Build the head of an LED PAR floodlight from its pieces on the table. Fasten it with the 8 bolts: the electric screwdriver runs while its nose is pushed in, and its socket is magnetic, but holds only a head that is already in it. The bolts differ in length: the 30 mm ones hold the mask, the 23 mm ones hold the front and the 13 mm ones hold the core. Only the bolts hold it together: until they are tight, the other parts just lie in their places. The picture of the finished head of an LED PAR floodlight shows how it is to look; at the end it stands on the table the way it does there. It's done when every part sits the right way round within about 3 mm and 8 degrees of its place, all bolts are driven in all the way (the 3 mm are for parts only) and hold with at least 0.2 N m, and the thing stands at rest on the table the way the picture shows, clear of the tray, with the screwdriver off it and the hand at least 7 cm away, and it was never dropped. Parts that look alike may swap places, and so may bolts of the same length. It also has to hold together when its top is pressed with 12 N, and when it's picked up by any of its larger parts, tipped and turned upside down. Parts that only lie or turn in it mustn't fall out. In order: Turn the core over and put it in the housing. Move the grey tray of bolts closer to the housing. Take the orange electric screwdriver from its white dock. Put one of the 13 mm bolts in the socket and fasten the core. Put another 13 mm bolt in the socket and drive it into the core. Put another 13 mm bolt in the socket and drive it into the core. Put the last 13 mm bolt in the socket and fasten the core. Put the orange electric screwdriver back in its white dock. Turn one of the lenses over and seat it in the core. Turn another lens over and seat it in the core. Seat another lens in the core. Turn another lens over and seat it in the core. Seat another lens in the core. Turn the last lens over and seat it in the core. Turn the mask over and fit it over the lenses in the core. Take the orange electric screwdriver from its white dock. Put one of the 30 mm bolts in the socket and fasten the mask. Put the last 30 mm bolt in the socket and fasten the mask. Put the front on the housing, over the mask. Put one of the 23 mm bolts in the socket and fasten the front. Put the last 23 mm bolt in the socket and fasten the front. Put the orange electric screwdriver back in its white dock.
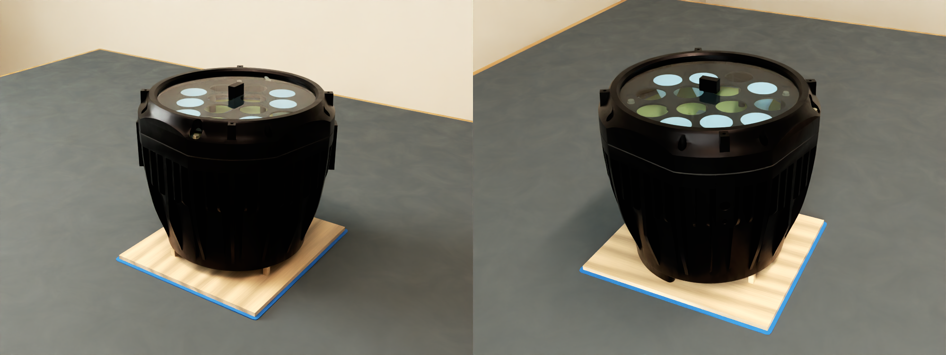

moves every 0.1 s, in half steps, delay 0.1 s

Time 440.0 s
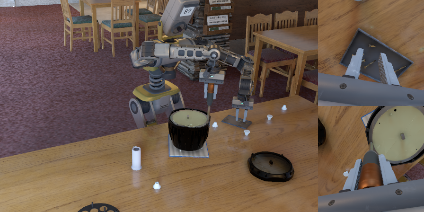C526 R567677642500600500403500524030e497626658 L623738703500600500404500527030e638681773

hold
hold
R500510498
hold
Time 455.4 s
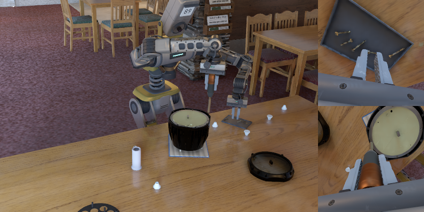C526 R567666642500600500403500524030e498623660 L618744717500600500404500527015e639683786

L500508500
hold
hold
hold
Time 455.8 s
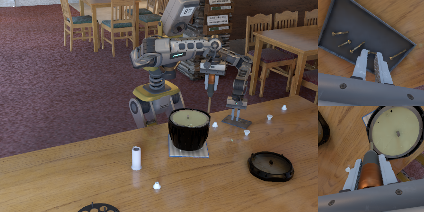C526 R567666642500600500403500524030e498623660 L618745717500600500404500527015e639684786

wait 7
L500500500500500500515
hold
L500500500500500500490
hold
hold
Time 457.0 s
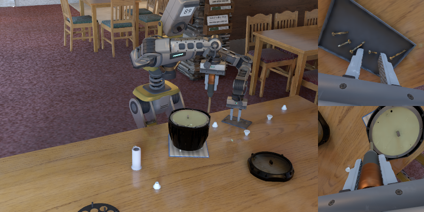C526 R567666642500600500403500524030e498623660 L619745717500600500404500527019e639684786

hold
L500500500500500500506
hold
hold
hold
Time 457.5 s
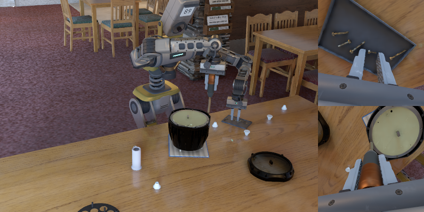C526 R567666642500600500403500524030e498623660 L619745717500600500404500527023e639684786

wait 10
L500496500
L498492500
L498484498500504500500
L498476498500508500500
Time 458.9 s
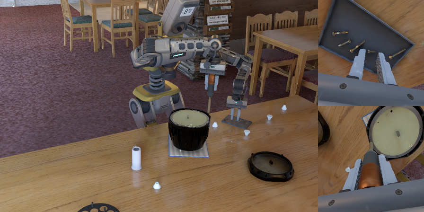C526 R567666642500600500403500524030e498623660 L618744717500600500404500528023e639683786

L500468500500518500500
L500464500500530500500
L498466500500542500500
L496470499500552500495
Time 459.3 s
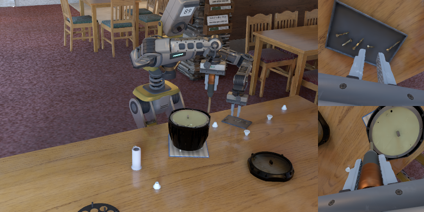C526 R567666642500600500403500524030e498623660 L618736717500600500412500548023e640680785

L496476499500560500500e505480495
L496480497500564500500
L496484497500564500500
L494490499500564500496
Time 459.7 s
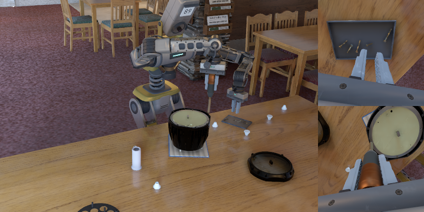C526 R567666642500600500403500524030e498623660 L617732716500600500443500582018e641677784

L496494499500564500500
L496498497500564500500
L496502497500564500500
L498508498500562500500
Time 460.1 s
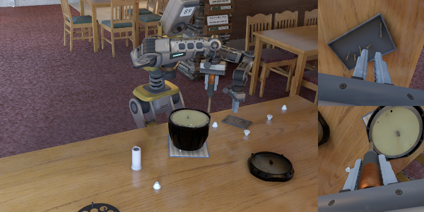C526 R567666642500600500403500524030e498623660 L616731716500600500482500598014e641676784

L498516498500554500500
L496522499500544500500
L498526500500532500500
L500524500500522500500
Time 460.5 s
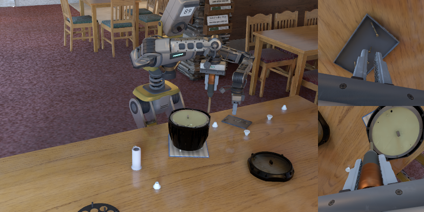C526 R567666642500600500403500524030e498623660 L616735715500600500519500598014e641676783

L500520500
L500514500500504500500
L500508500
hold
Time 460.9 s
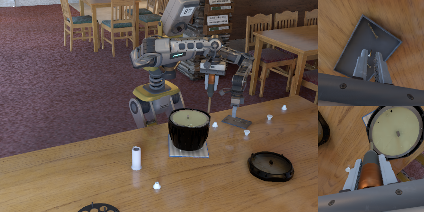C526 R567666642500600500403500524030e498623660 L616739715500600500527500596014e640678783

hold
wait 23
L500502500
L500508500500500500496
L500514502
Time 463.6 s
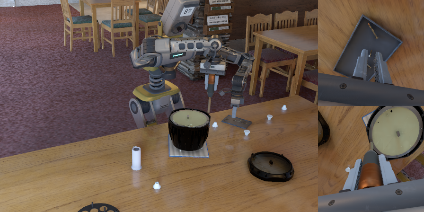C526 R567666642500600500403500524030e498623660 L616739715500600500527500596014e640678783

L500520502
L502520502
L502518500e500500498
L500516500
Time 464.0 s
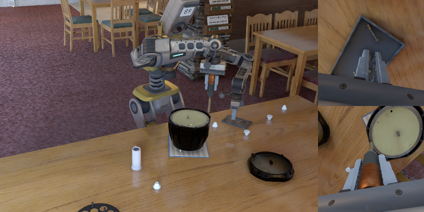C526 R567666642500600500403500524030e498623660 L616743716500600500527500596009e640680783

L500512500
L500508500
L500506500
hold
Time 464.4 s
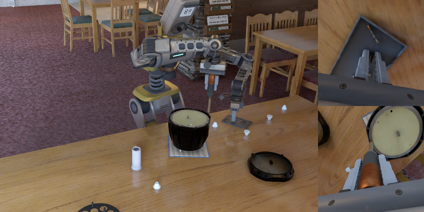C526 R567666642500600500403500524030e498623660 L616745716500600500527500596009e640680783

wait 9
L498504500500500500491
hold
hold
hold
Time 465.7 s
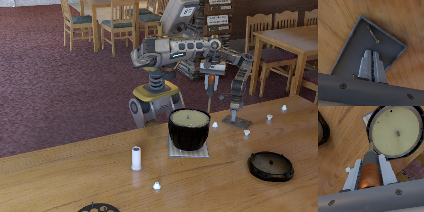C526 R567666642500600500403500524030e498623660 L616745715500600500527500596002e640680783

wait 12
R502498502 L500502500
R504494511 L500498502
R508486524 L500490500
R515476541e510478514 L498480498500496502500
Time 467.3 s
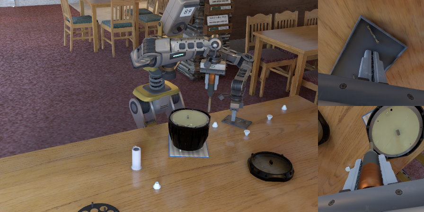C526 R568666644500600500403500524030e498623660 L616745716500600500527500596002e640680783

R521468559 L495472495499490504500
R528460577 L493468493500482508500
R531456585 L490468490500474512500
R527458582 L485470485501462516500
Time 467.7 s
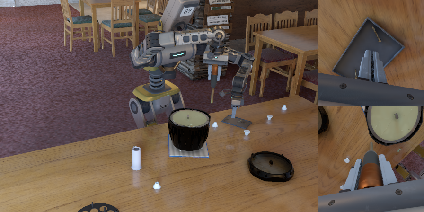C526 R573658658500600500403500524030e502618664 L615739714495600500517501599002e640678782

R523468572e521476530 L479474482502454521500
R517480552 L475478479502448523500
R512490535 L476482477503444525500
R507498520500498498500 L476482477505444525500
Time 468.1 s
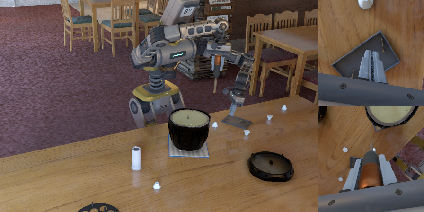C526 R577652671500600500403500524030e507613670 L610733710481598497481500598002e640679781

R502502509 L478480478507444526500
L476480477509444526500
R500500500 L476480477513444529500
L478480478515446529500
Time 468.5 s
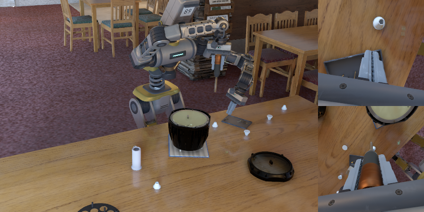C526 R578653673501600500403501523030e507612670 L605729705464593491444486581002e640680781

L480480478515448529500e498500498
L478480478517448530500
L478478478519448530500
L478478478521450530500
